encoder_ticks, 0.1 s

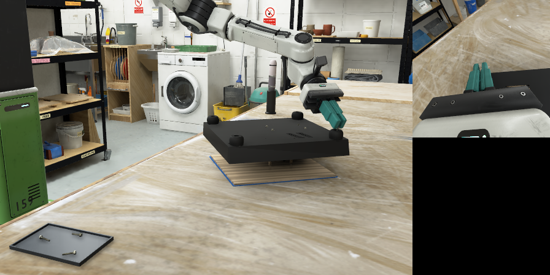R joints -70 58 94 69 62 40 73, 918 191 145, 61 -60 -52, -70 -72 0, 6. Torso joints 567. Base. Camera 1117 -863 375, -46 85 -26, 88 47 0
1257,2710,3114,2839,2750,2507,2883,6,567,0,0,2048

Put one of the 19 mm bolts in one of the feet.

1260,2708,3107,2828,2746,2514,2890,0,567,0,0,2048
